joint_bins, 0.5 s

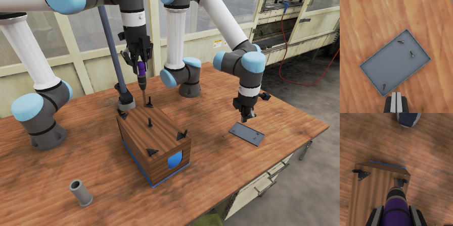R joints 49 -3 92 89 89 32, 262 24 1114, 0 1 -100, -30 95 1, 34. L joints -9 3 124 131 99 -119, 518 392 879, 3 16 -99, 94 -34 -2, 0. Camera 861 -183 1394, -67 38 -64, 50 87 -2

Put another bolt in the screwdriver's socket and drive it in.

128 128 123 123 128 128 71 128 128 128 128 128 128 8
